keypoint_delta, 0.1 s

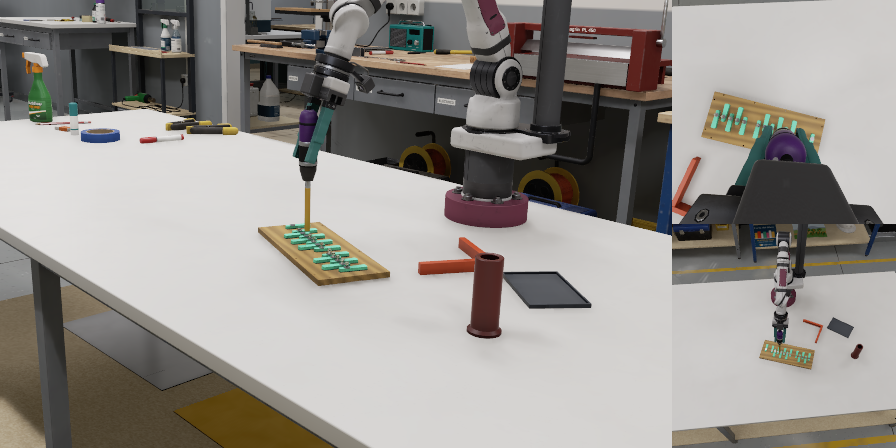R -47 281 1423, -29 94 -17, -53 -1 85, 32. Camera 1213, 1 27 96, 100 -2 0

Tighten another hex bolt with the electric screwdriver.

R503500496496500506505500493
